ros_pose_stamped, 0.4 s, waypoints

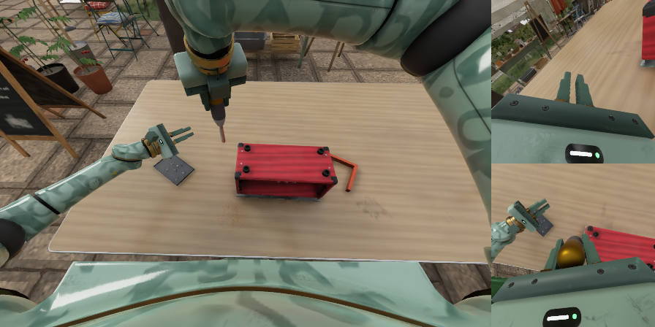R 463 68 351, 35 11 -93, 34 -94 1, 34. L 570 213 141, 67 -72 -19, -62 -41 -67, 11. Base. Head 0 57. Camera 140 0 590, 54 0 -84, 0 -100 0
right_pose: {position: {x: 0.4629, y: 0.0684, z: 0.3509}, orientation: {x: -0.967, y: -0.173, z: -0.183, w: 0.026}}
right_gripper: {position: 0.0338}
left_pose: {position: {x: 0.5702, y: 0.2133, z: 0.1411}, orientation: {x: 0.547, y: -0.542, z: 0.637, w: 0.023}}
left_gripper: {position: 0.0113}
base: {forward: 0.0000, left: 0.0000, turn_left: 0.000}
head: {pan: 0.001, tilt: 0.996}

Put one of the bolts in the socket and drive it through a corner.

right_pose: {position: {x: 0.4627, y: 0.0674, z: 0.3516}, orientation: {x: -0.967, y: -0.178, z: -0.182, w: 0.027}}
right_gripper: {position: 0.0242}
left_pose: {position: {x: 0.5420, y: 0.2100, z: 0.0984}, orientation: {x: 0.489, y: -0.733, z: 0.468, w: 0.070}}
base: {forward: -0.0006, left: -0.0005, turn_left: 0.000}
